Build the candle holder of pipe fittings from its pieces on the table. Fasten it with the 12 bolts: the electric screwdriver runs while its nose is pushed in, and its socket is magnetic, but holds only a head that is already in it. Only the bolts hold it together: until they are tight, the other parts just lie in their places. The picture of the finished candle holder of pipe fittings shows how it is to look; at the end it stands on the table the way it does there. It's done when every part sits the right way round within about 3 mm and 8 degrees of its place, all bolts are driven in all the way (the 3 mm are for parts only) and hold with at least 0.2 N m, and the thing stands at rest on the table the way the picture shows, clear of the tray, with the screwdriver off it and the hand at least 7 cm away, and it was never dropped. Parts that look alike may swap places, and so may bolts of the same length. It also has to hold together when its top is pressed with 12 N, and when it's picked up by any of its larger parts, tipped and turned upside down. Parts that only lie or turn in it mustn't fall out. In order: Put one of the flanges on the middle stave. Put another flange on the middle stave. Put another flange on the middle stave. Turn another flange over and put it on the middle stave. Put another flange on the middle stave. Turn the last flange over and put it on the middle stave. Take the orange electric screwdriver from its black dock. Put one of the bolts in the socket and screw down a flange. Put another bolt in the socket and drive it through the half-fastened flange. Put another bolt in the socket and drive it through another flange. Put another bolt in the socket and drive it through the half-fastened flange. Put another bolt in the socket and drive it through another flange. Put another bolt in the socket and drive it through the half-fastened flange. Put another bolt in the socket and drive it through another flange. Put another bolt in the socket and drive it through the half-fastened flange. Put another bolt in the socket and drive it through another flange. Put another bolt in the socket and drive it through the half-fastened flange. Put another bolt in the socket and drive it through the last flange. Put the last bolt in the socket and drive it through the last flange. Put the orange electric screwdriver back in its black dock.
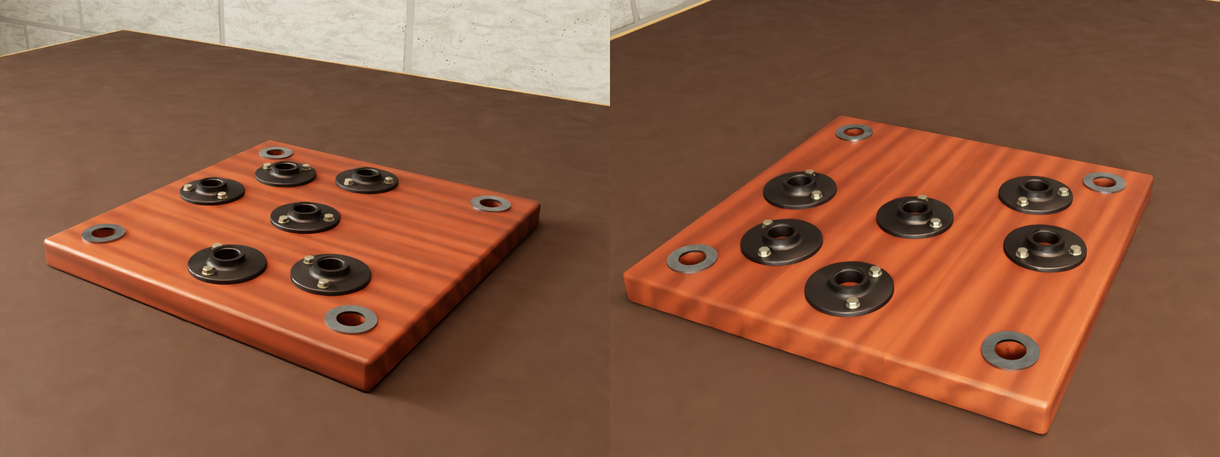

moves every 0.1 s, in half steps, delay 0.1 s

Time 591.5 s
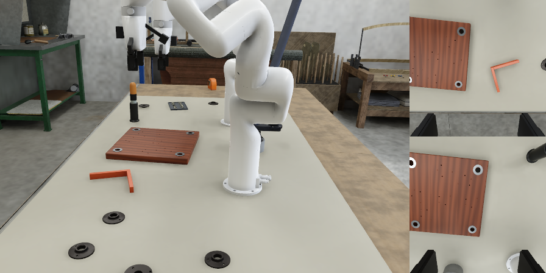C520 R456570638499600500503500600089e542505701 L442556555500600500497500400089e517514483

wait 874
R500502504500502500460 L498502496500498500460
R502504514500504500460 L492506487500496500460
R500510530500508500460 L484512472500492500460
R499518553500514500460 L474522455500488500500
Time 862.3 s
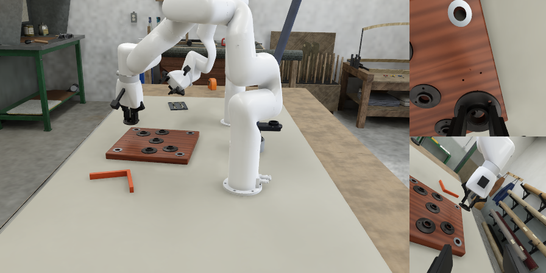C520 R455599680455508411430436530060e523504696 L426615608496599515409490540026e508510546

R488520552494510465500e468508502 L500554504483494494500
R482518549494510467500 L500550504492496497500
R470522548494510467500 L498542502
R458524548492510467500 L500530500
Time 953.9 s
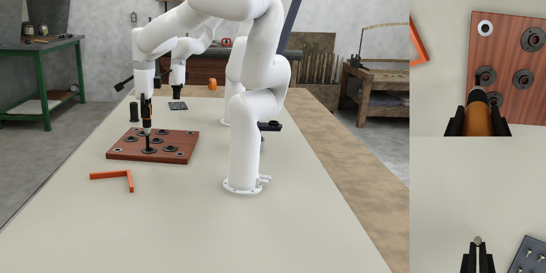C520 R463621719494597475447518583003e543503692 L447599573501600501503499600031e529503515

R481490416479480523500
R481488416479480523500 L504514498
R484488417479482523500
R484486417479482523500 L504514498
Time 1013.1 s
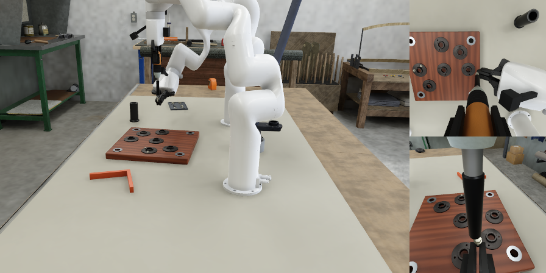C520 R450606645476547415404500527003e540504697 L449562641501600501514499599031e510514556

R502490500498500500500
R500492500
R500494500
R500492500
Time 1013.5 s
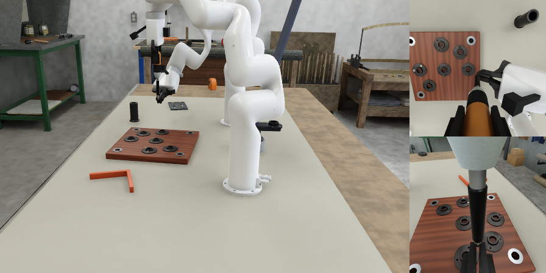C520 R451604645476545414404501527003e542504698 L449562641501600501514499599031e510514556

hold
R500496500
R500498500
hold
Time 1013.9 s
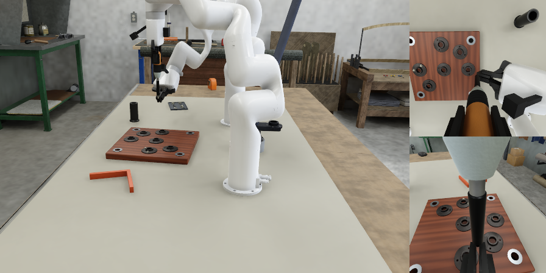C520 R451603645476546414404501527003e543504699 L449562641501600501514499599031e510514556

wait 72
R500500500500500500514
R500500500500500500505
hold
hold
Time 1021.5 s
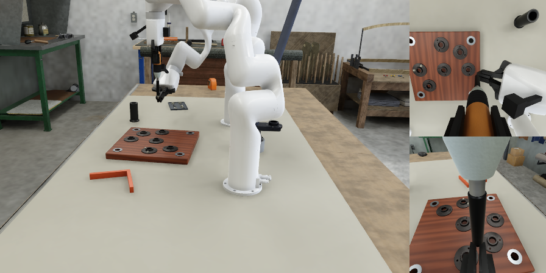C520 R450603645476546414404501527006e543504699 L449562641501600501514499599031e510514556

R500500502
R503500512
R507502527 L500496500
R512504551503502496500 L501490494
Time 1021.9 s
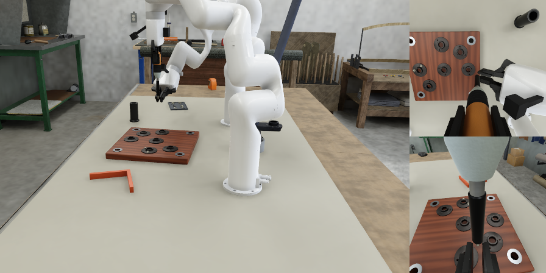C520 R451603646476546414404501527011e543504699 L449562641501600501514499599031e510514556

R515504573507506491507 L504484485
R512508581512514484500 L511494462
R510514581517518478500 L521512439
R506516580521520475500 L527526422
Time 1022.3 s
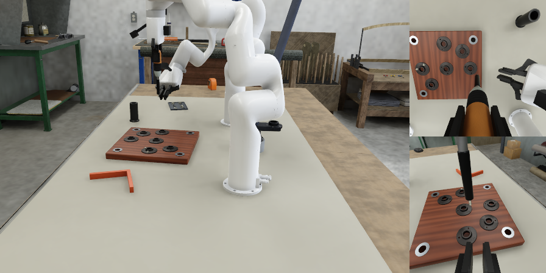C520 R454604660474551418406505533016e550506700 L451560637501600501514499599031e512512552

R503518574521520475500 L530530418
R503520574521522475500 L529534412
R505518574521522475500 L527534412
R505518576521522475500 L529534412
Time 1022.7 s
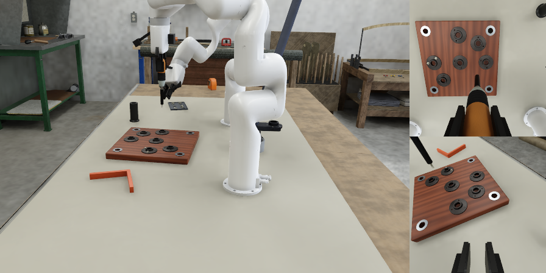C520 R455608677473567431414516549018e555506697 L456567619501600501514499599031e521504534

R505520576521522475500 L531536409
R507520572521520475500 L528536414
R505516574521520475500 L526536414498500500500
R505516574521522475500 L526534416e533510427
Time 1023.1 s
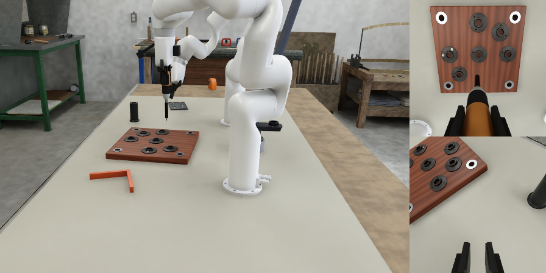C520 R457612694477581447428522565018e553505692 L463576599501600501514499599031e529503516

R505518574521522475500 L522534421
R505518576521522473500 L518538435500500500500
R505518574521520475500 L513538460
R503520574521520475500 L507542473
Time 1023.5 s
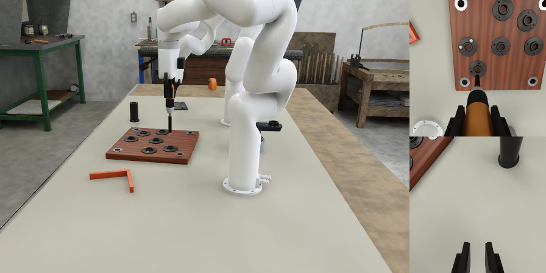C520 R458616710486592462444524580018e546504690 L467584582500600501514499599031e536505502

R501518574521522475500 L500540486
R503518574521522475500 L500534496
R507518576521522475500 L500524498
R509518573521520473500 L502514498
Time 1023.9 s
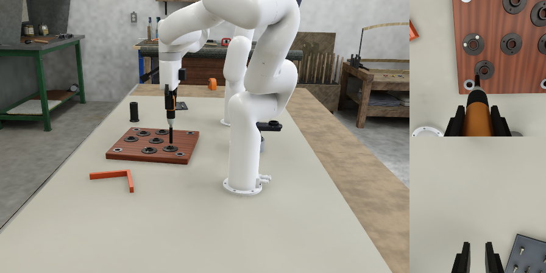C520 R459620727498598478463520591018e535503691 L468593579500600501514499599031e537506501

R505516574521520475500 L500502500
R505516572521520475500
R507516574521522475500
R506522566519518477500
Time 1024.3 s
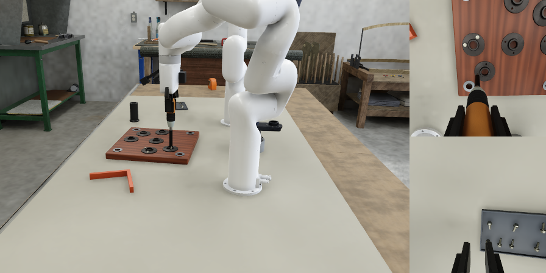C520 R461624743515599492481511598018e522504695 L468595578500600501514499599031e537506502

R505528556516514482500
R503538538511510489500
R502540520505506495500
R503538508
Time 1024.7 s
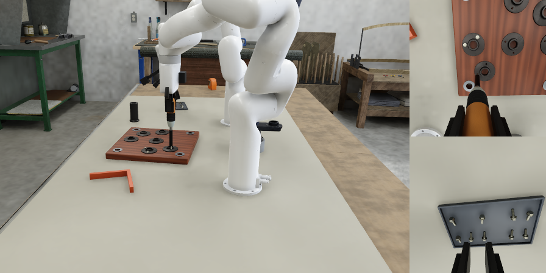C520 R462630755528596500494502600018e510508698 L468595578500600501514499599031e537506502

R500528502502500500500
R500516498
hold
hold
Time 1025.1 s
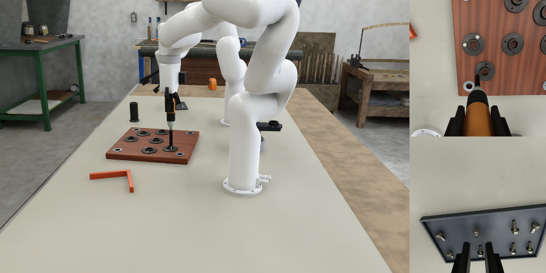C520 R462636756529596501495501600018e505510700 L468595578500600501514499599031e537506502

hold
hold
hold
hold
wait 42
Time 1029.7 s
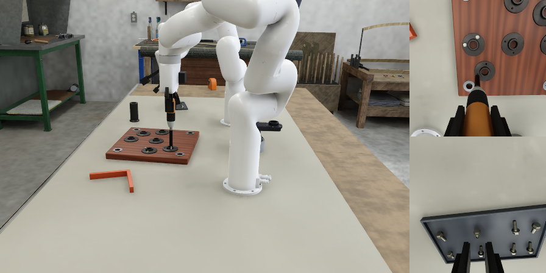C520 R462636756529596501495501600018e505510700 L468595578500600501514499599031e537506502

hold
hold
hold
hold
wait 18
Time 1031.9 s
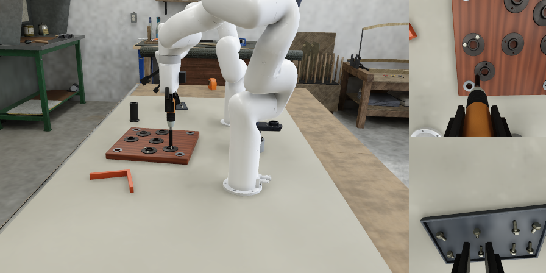C520 R462636756529596501495501600018e505510700 L468595578500600501514499599031e537506502

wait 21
R500502500500498500500 L500500500
R500510500500494500500 L500504502
R500516498502492500500 L500506502
R500514498 L500506500
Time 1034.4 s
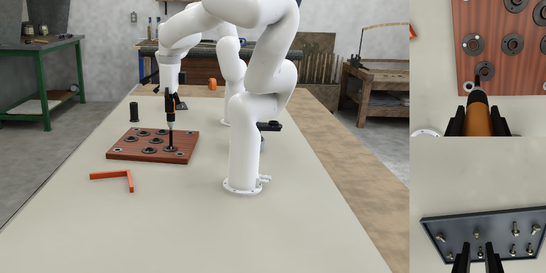C520 R462637756529596502493501600018e505511700 L468595579500600501514499599031e537506502

R500508500500498500490
L500502500
L498502500
R500502500 L500504500
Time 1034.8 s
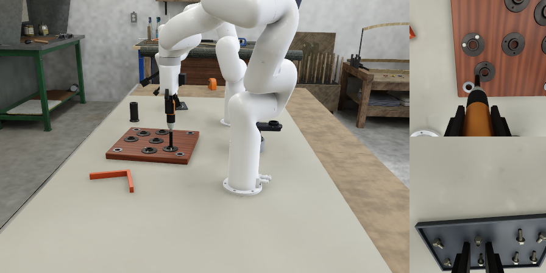C520 R462639756529596503490500600017e504511700 L468596579500600501514499599031e537505502

R500504502 L500504500
hold
hold
R500504500500500500495
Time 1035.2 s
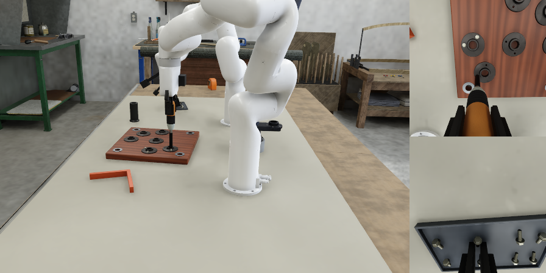C520 R462639756529596503490500600006e504511700 L468597579500600501514499599031e537505503

hold
hold
hold
R502504500
hold
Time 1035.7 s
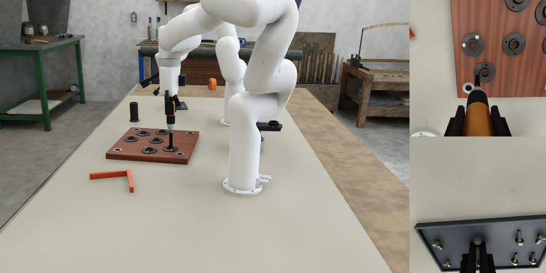C520 R462639756529596503490500600003e504511700 L468597579500600501514499599031e537505503

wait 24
R502502500
R502496498 L500502500
R502484498 L500508498
R499462492498498502500 L502510498
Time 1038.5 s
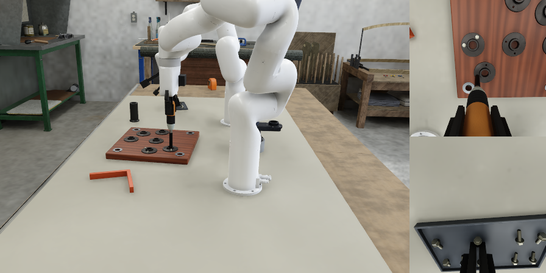C520 R462639756529596502490500600003e504511700 L468597579501600501514499599031e536505503

R498442482497496504500 L502510498
R497444460491490511500 L504514498
R496456438484484516500 L504514498
R493474426480482521500 L504514498
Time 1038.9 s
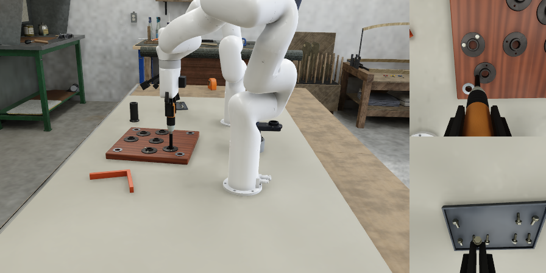C520 R462629751524597501486503599003e514507697 L468599579500600501514499599031e536505503

R488482421481480523500
R490490423481480523500
R488488423481480523500
R492488422479480523500
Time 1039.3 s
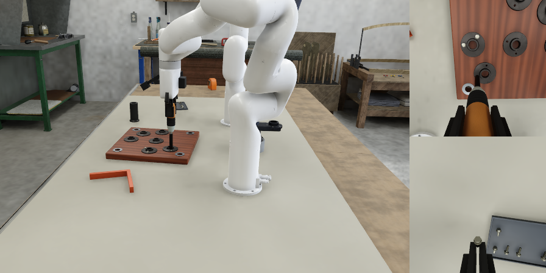C520 R460624734509599490470513594003e528503693 L468599579500600501514499599031e536505503

R494486416479478523500 L504514498
R494488420481480523500
R490488421481480523500 L502514498
R490488423479482523500e541504507
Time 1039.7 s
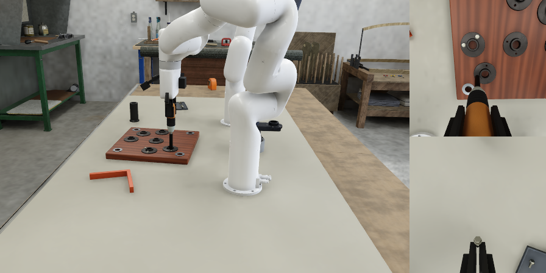C520 R458621716494597475452519586003e539503690 L468599579500600501514499599031e536505503

R490488421479480523500
R492488420481480523500
R492488420481480525500
R492488420479480525500 L504514498
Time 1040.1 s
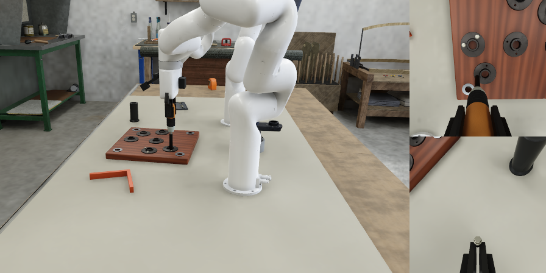C520 R456618699484590460436521574003e547504691 L468600579501600501514499599031e536505504

R492488422479480523500
R492486422479480523500
R493486424479480523500
R491488427481480523500 L504514498
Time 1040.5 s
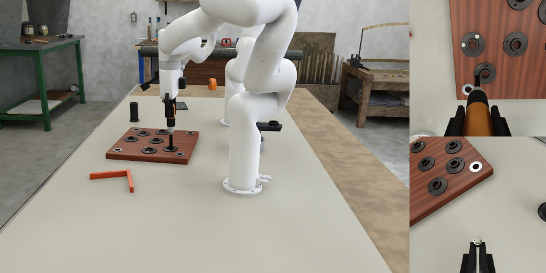C520 R454616681476579444422519559003e550505694 L468600579501600501514499599031e536505504

R491490425481480523500
R495490424481480523500
R495488424481480523500
R495486424481482523500 L504514498
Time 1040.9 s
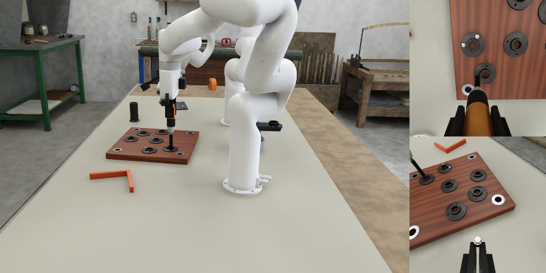C520 R452613664474566429411511544003e547504697 L468600579500600501514499599031e536505504

R495484428480482521500
R495486444484486516500
R495488458489490511500
R497488476493494507500 L504514498
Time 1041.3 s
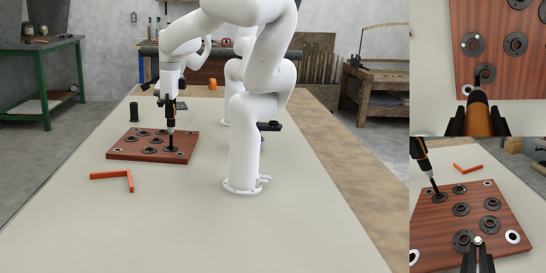C520 R451610649475552418405502531003e540503696 L468600579500600501514499599031e536505504

R497486490
R498488498
hold
R500500500
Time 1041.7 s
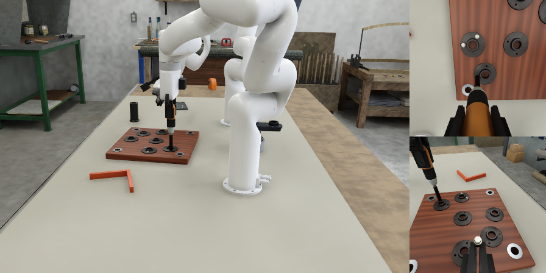C520 R450607645475548416404500528003e540503696 L468600579500600501514499599031e536505504

hold
L504506498
L502498500
L500494500
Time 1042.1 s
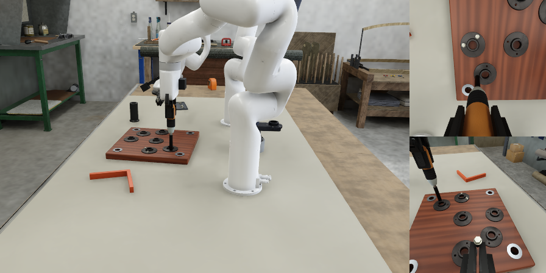C520 R450607645476548416404500528003e540503696 L468600579500600501514499599031e536505504

L500490500
L500482500
L500472502
L500472502
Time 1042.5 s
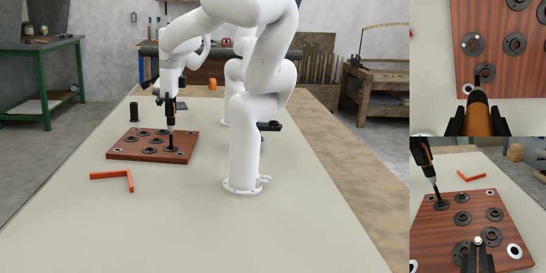C520 R450607645476548416404500528003e540503696 L468598579500600501514499599031e537505503

L500472500
L500478500
L498482500e497502492
L500492500
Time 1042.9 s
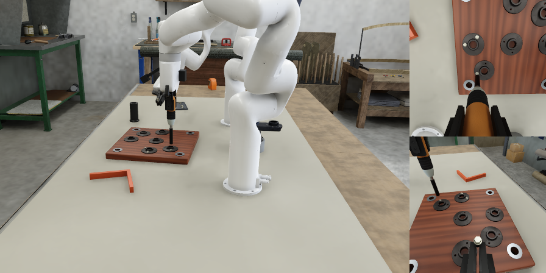C520 R450607645476548416404500528003e540503696 L468592579500600501514499599031e538506502

hold
L500498500
hold
hold
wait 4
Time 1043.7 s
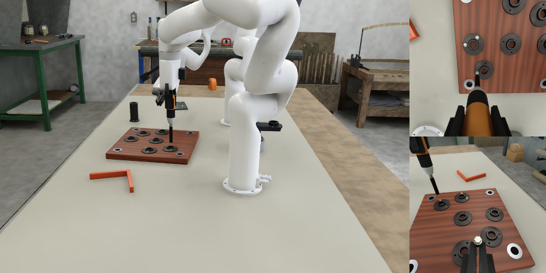C520 R450607645476548416404500528003e540503696 L468591579500600501514499599031e537506501

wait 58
L500492500
L500480500
L495462511500502500500
L491448525500508500500
L488442548500514500500
